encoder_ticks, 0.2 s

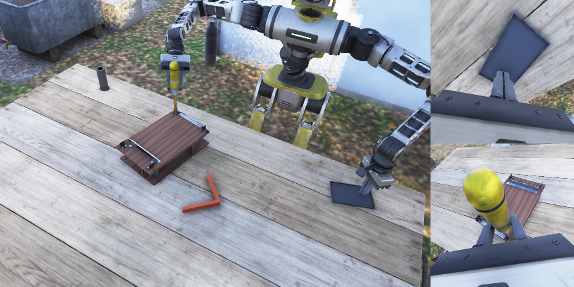R joints 114 111 -120 123 96 -38 -22, 401 -377 213, 70 37 -61, 47 -88 0, 33. L joints 70 73 -94 98 -99 68 -25, 394 398 43, 0 0 -100, -79 -61 0, 2. Torso joints 406. Base. Camera 1273 182 921, -66 -28 -70, -44 90 6
3347,3308,681,3445,3144,1614,1795,33,2847,2883,974,3167,917,2819,1759,2,406,0,0,2048

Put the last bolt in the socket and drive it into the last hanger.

3347,3310,682,3446,3144,1613,1795,24,2849,2884,976,3168,919,2823,1758,0,406,0,0,2048
